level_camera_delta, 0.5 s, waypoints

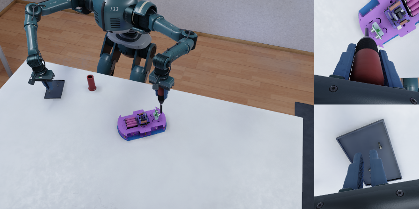R -610 1318 1320, 13 99 6, -98 12 15, 12. L 23 1137 1090, 1 100 1, -85 1 53, 35. Base. Camera 1378, 0 74 67, 100 0 0

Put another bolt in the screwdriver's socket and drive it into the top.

R482526503492483514500 L523547490500503500465 B500500500
